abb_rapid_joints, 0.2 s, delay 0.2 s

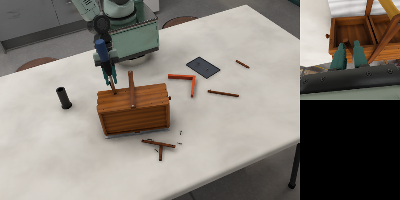R joints 71 38 46 143 37 -22 -68, 353 -198 173, 46 -7 -88, 15 99 -1, 21. Camera 1240 -337 920, -67 22 -70, 39 92 -8
MoveAbsJ [71.2,37.9,45.8,143.0,36.8,-21.8,-67.6], vmax, fine, tool0;
g_MoveTo 21.0;

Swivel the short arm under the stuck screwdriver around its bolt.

MoveAbsJ [70.9,37.8,45.6,143.0,36.8,-22.0,-67.4], vmax, fine, tool0;
g_MoveTo 19.7;
